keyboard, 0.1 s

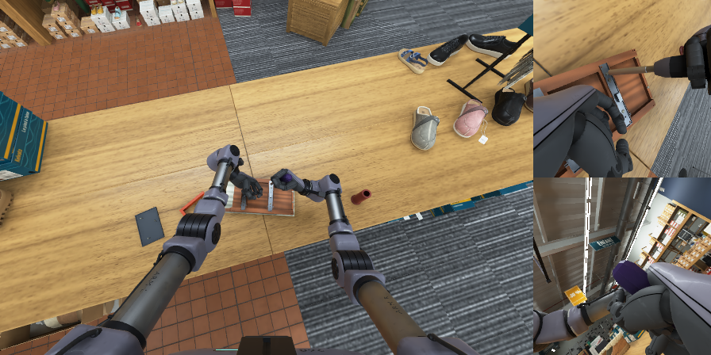R 12 660 221, -86 -18 -48, -37 -42 83, 0, tips 35 64 102, 21 39 66, 5 38 66, -11 34 62, -26 31 59. L -40 787 207, 42 21 -88, -47 -78 -41, 0, tips 16 -36 108, 22 -57 109, 5 -44 74, -11 -40 66, -27 -37 59. Base. Head 0 69. Camera 1645, 0 93 36, 100 0 0

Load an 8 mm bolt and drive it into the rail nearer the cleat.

R> a3 r11 s8 q1
